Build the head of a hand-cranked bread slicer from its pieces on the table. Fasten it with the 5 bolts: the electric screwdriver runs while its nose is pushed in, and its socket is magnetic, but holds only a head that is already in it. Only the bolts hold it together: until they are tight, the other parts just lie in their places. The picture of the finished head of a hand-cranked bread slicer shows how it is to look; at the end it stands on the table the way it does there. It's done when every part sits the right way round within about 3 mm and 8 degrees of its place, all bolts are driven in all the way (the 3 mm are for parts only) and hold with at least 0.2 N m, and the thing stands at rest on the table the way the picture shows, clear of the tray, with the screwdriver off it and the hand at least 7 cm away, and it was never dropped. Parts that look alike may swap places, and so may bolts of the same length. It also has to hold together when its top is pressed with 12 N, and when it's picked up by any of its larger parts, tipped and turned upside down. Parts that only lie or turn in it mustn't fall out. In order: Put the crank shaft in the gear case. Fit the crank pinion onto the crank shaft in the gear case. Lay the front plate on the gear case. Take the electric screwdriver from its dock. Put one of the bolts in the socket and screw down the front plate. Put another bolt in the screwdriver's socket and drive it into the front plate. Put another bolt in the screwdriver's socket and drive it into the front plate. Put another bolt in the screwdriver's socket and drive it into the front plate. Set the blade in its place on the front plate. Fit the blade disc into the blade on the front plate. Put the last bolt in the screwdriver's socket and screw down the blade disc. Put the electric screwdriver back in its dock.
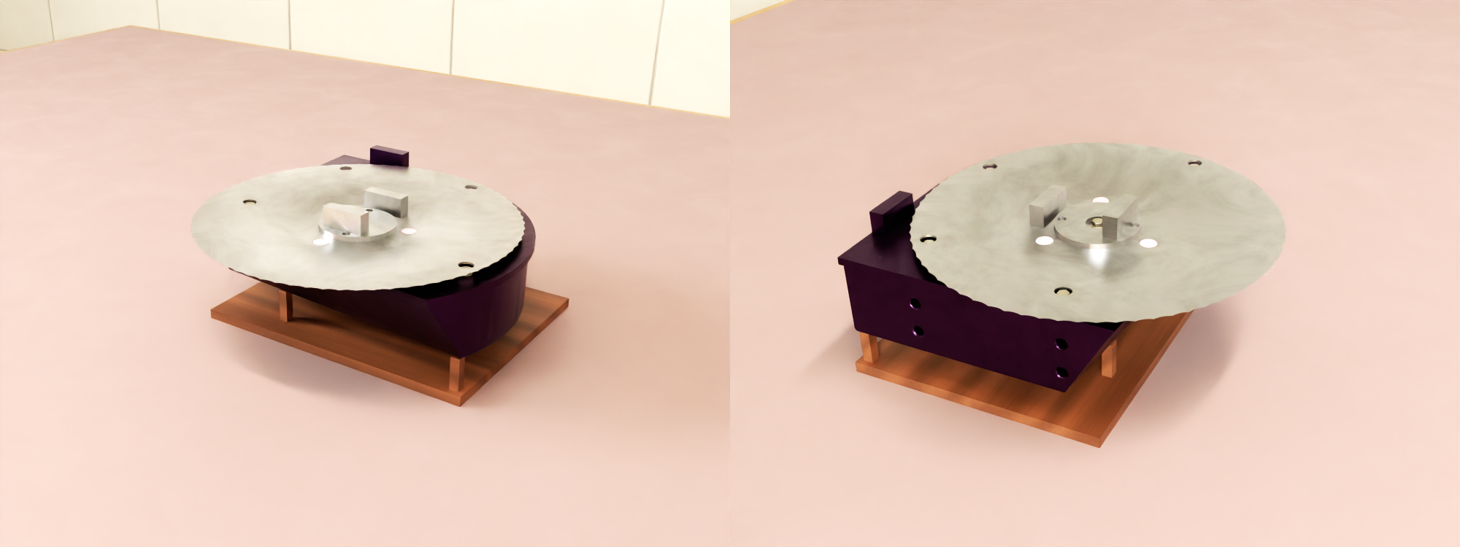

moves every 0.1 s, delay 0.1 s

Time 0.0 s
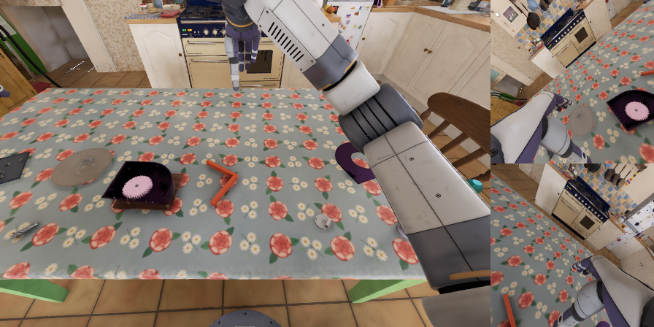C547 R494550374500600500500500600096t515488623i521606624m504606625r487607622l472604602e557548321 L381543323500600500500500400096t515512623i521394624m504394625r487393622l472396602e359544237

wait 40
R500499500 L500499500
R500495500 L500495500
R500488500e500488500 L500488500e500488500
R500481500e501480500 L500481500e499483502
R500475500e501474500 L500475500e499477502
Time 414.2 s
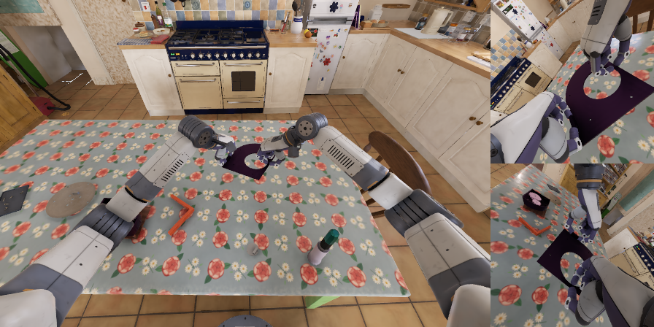C547 R522629370500600500410500543000t517538606i518558608m507544566r490542559l478541554e598595299 L482628375500600500451500413008t518469607i518436608m506455562r490456556l478458551e421607296

B500568500
B500572500
B501573499
B501574499
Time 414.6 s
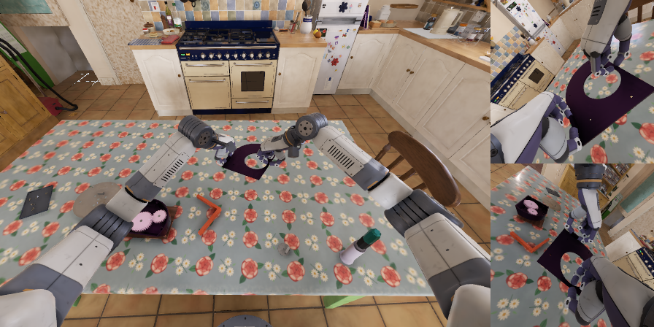C547 R522629370500600500410500543000t517538606i518558608m507544566r490542559l478541554e598595300 L482628375500600500451500413008t517468606i518436608m506455562r490456556l478458551e421607296

Lt501485492 B500573500
B500573500
B500570499
B500568499
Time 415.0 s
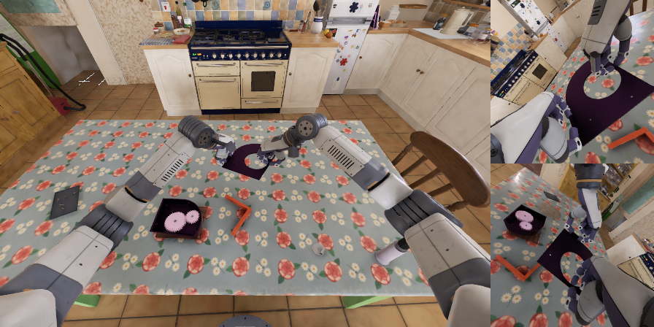C547 R522629370500600500410500543000t517538606i518558608m507544566r490542559l478541554e599595300 L482628375500600500451500413008t517468606i518436608m506455562r490456556l478458551e422607296

B500564500
Li503516490 B500562500
B500558500
B500553499
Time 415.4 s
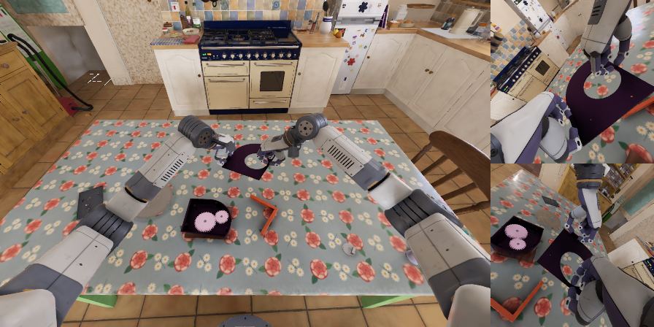C547 R522629370500600500410500543000t517538606i518558608m507544566r490542559l478541554e598595299 L482628375500600500451500413007t517468606i518436608m506455562r490456556l478458551e421607296

B500547499
B500542500
B500536500
B500529500
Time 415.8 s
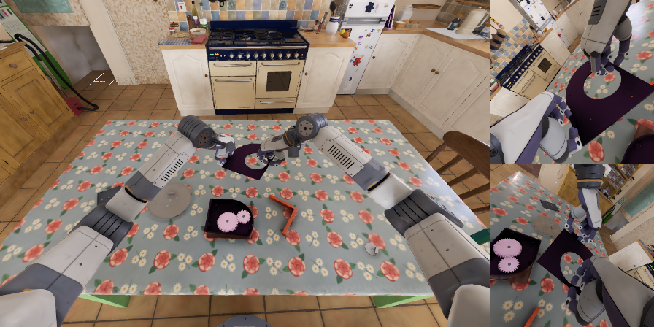C547 R522629370500600500410500543000t518538606i518558608m507544566r490542559l478541554e597595299 L482628375500600500451500413007t517468606i518436608m506455562r490456556l478458551e420607296

B500523500
B500515500
B500508500
hold
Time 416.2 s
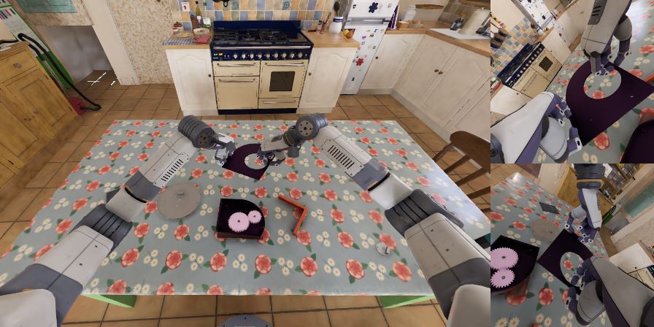C547 R522629370500600500410500543000t518538606i518558608m507544566r490542559l478541554e596595300 L482628375500600500451500413007t517468607i518436608m506455562r490456556l478458551e419607296

hold
hold
hold
hold
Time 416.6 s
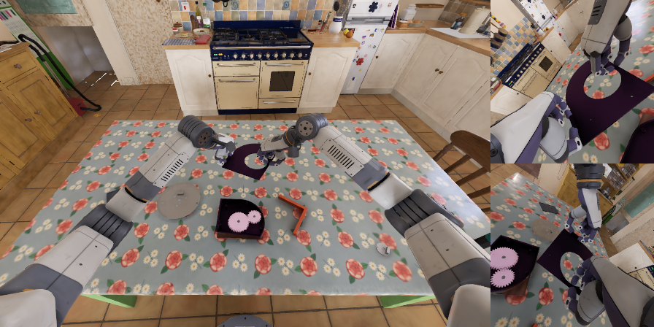C547 R522629370500600500410500543000t518538606i518558608m507544566r490542559l478541554e594595300 L482628375500600500451500413007t517468607i518436608m506455562r490456556l478458551e417607296

hold
hold
hold
hold
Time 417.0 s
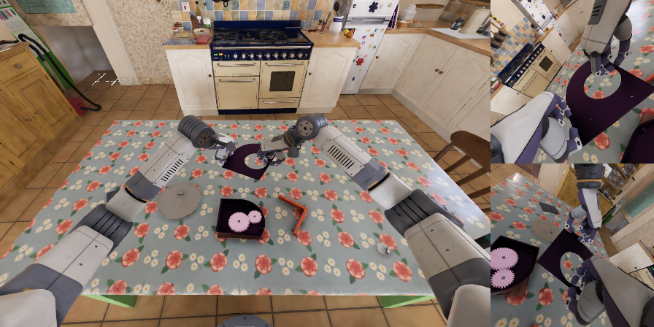C547 R522629370500600500410500543000t518538606i518558608m507544566r490542559l478541554e595595299 L482628375500600500451500413007t517468607i518436608m506455562r490456556l478458551e418607296

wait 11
Rt501502500
hold
hold
hold
hold
hold
hold
R497503492500504500500 L499503498500504500500
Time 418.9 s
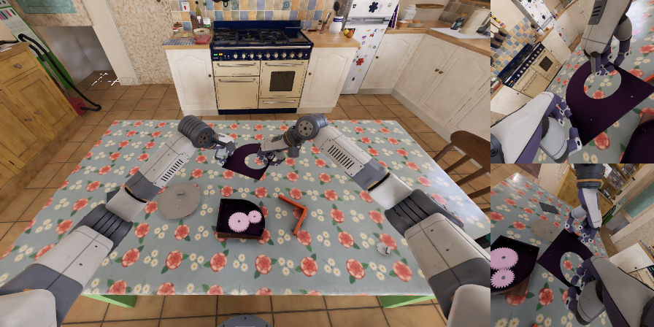C547 R522629370500600500410500543000t518538606i518558608m507544566r490542559l478541554e595595300 L482628375500600500451500413007t517468607i518436608m506455562r490456556l478458551e418607296

R494508479500511500500 L496509496500511500500
R490513470500516500500 L495514493500516500500
R488515468500518500500 L495515492500518500500
R488516469500518500500 L496515493500518500500
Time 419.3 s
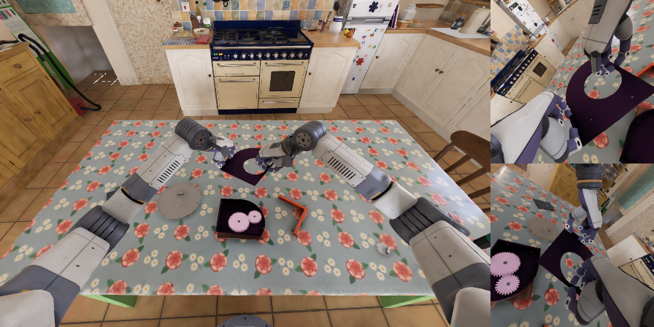C547 R520632363500600499417501555000t518538606i518558608m507544566r490542559l478541554e598599295 L481631374500600500440500420007t517468607i518436607m506455562r490456556l478458551e415607295

R488517469500518500500 L496515494500518499500
R487516470500518500500 L497514493500518499500
R486514470500518500500 L499514491500518500500
R486513470500518500500 L500514490500518500500
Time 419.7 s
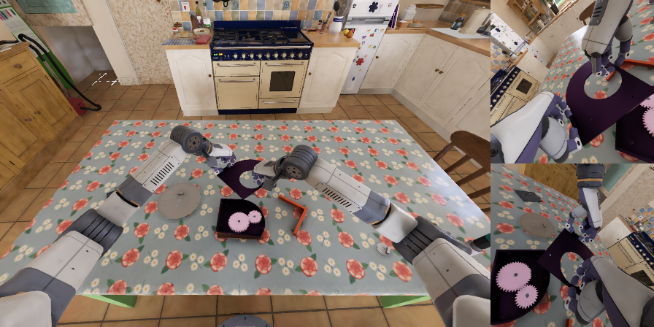C547 R514639350500600499434500575000t518538606i518558608m507544566r490542559l478541554e598607287 L480638370500600500421500439007t517468607i518436607m506455562r490456556l478458551e412607293

R486513471500518500500 L501514490500518500500
R485513473500518500500 L502515491500518500500
R483514474500518499500 L503515492500518500500
R483515474500518499500 L504513491500518500500
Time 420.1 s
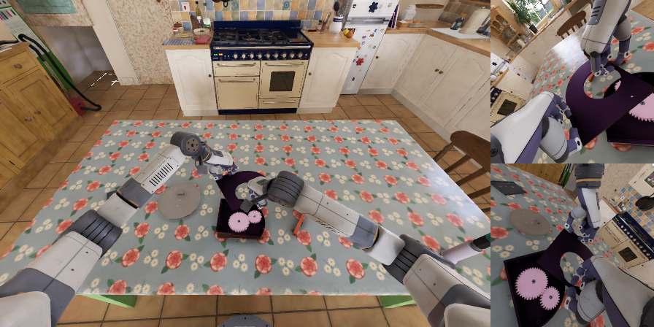C547 R508645338499600499456500590000t518538606i518558608m507544566r490542559l478541554e593616281 L480644367500600500407500462007t517468607i518436607m506455562r490456556l478458551e412608293

R483516473500518500500 L505513489500518500500
R484515474500518500500 L506514487500518500500i503516491
R484514474500518499500 L507515487500518500500
R486514477500516499500i501495497 L506516488499517500500
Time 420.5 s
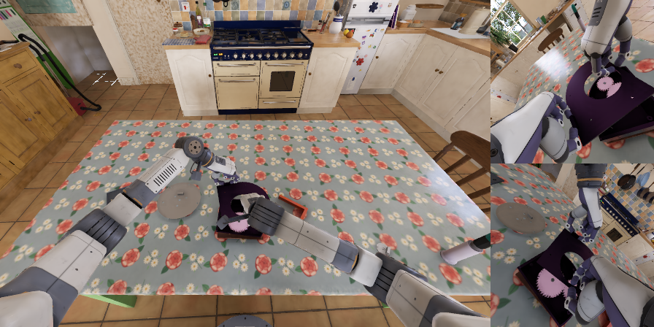C547 R501652327499600499481500598000t518538606i518557608m507544566r490542559l478541554e582625274 L482650362500600500401500488007t517468607i518436607m506455562r490456556l478458551e415608294

R487516481500514500500 L505517489499514500500
R491518487500510500500 L503517492500510500500
R495517494t500502499 L501516496
R499513499500501499500e500500499 L500511499500501500500
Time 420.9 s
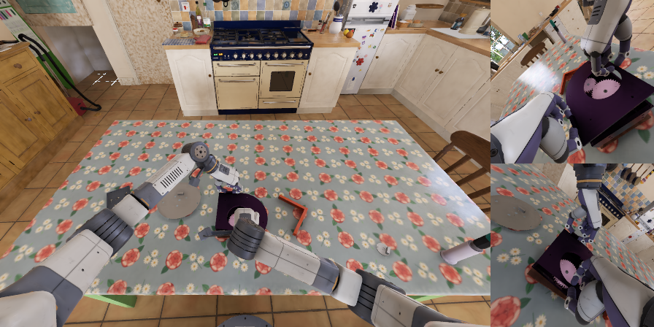C547 R496658319499600500502500600000t518538606i518557608m507544566r490542559l478541554e573631268 L484657357500600500400500509007t517468607i518436608m506455562r490456556l478458551e418609294

hold
hold
hold
hold
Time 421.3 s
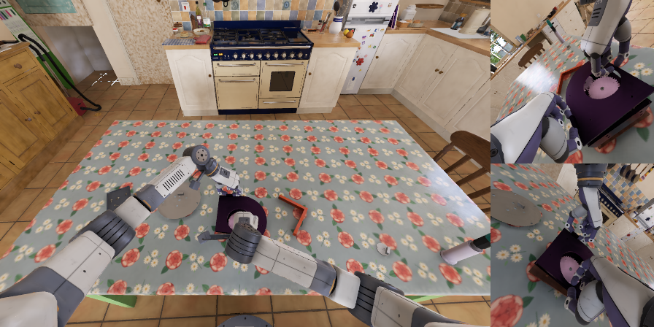C547 R496662319500600499503501600000t518538606i518557608m507544566r490542559l478541554e573631267 L484660357500600500400500510007t517468607i518436608m506455562r490456556l478458551e419610294

hold
L500500500
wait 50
R499500500 L500500500
R499503501500501499500 L501503501500501499500
R498506503500502499500 L501506502499502499500
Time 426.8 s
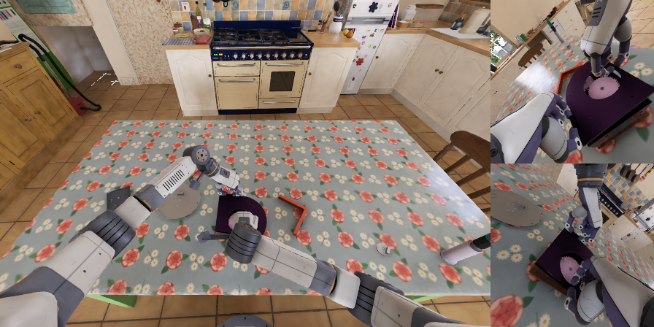C547 R496662319500600499503501600000t518538606i518557608m507544566r490542559l478541554e573631267 L484661357500600500400500510007t517468607i518437608m506455562r490456556l478458551e419610294

R498507503500502499500 L501508502499503499500
R499507503500502499500 L501508502
R499506502 L501507501500501499500
R499505501 L501506500
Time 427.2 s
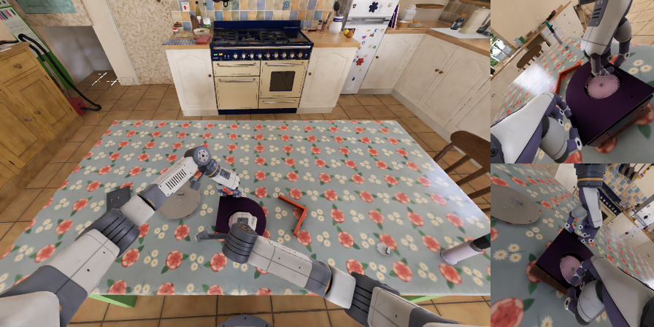C547 R495665320502600499506501600000t518537606i519557608m507544566r490542559l478541554e571631267 L485664358501600499401502513007t517468607i518437608m506455562r490456556l478458551e421610295

R500503500
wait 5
L500500499
hold
hold
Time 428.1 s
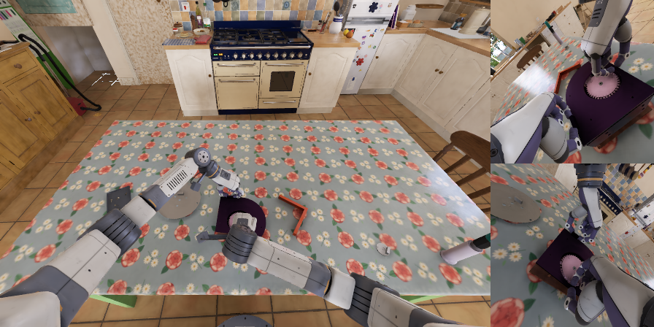C547 R495666320502600499506501600000t518537606i518557608m507544566r490542559l478541554e571632267 L485665358502600499401502513007t517468607i518437608m506455562r490456556l478458551e422610295

hold
hold
hold
Rt499503499
hold
hold
hold
hold
hold
hold
hold
hold
Lt502485492
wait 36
R500499501499500500500 L501501500
R500500501 L501502500499500500500
L501502500t502484491
hold
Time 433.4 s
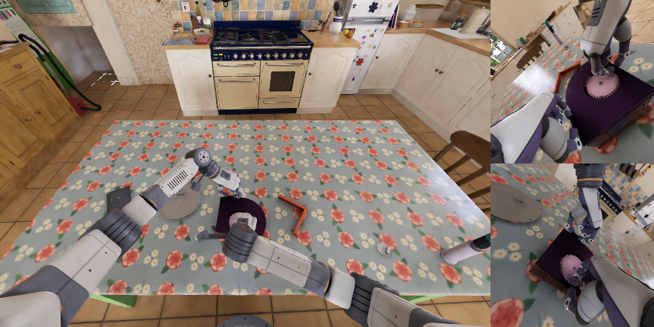C547 R495666320502600498506502600000t518537606i518557608m507544566r490542559l478541554e571631267 L485666359502600498401502513008t517468607i518437608m506455562r490456556l478458551e422610295

R500500501 L501501500
R499501500
L500501500
hold
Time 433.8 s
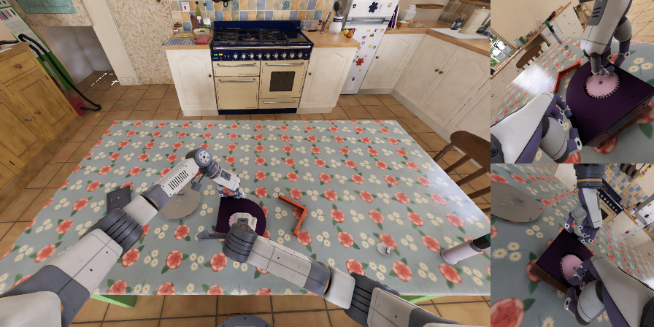C547 R495667320502600498506502600000t518537606i518557608m507544566r490542559l478541554e571632267 L485666359502600498401502513007t517468607i518437608m506455562r490456556l478458551e423610295

R499500500 L500500499
R500501500 L501499499
hold
L502500500
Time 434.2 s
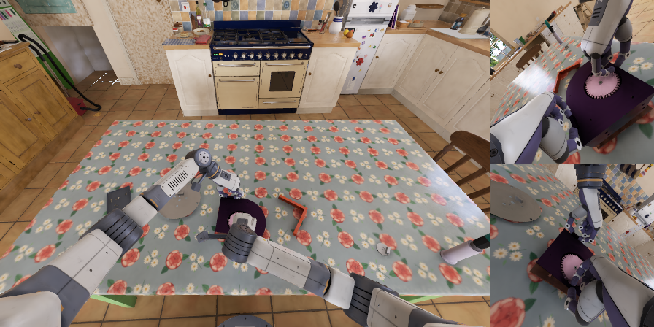C547 R495667320502600498506502600000t518537606i518557608m507544566r490542559l478541554e570632267 L485667359502600498401502513007t517468607i518437608m506455562r490456556l478458551e423610295

R501500501 L502501501500501500500
hold
R500500502 L500501501500500500500
R500501501
